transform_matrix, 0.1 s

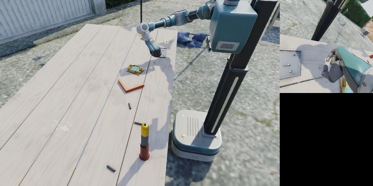R 425 -153 818, -3 -5 -100, -85 53 0, 5, tips 17 32 106, 18 62 108, 7 44 74, -10 40 66, -21 39 60. Base. Camera 310 1013 1538, 14 -71 -69, -98 -19 -1
matrix: -0.525 -0.851 -0.031 0.425 -0.849 0.526 -0.050 -0.153 0.059 0.001 -0.998 0.818; gripper: 0.005; thumb: 0.017 0.032 0.106; index: 0.018 0.062 0.108; middle: 0.007 0.044 0.074; ring: -0.010 0.040 0.066; little: -0.021 0.039 0.060
base: 0.000 0.000 0.000

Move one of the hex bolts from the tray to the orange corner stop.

matrix: -0.369 -0.929 -0.027 0.425 -0.926 0.370 -0.073 -0.147 0.078 -0.002 -0.997 0.811; thumb: 0.018 0.033 0.106; index: 0.017 0.062 0.108; middle: 0.006 0.044 0.073; ring: -0.010 0.040 0.065
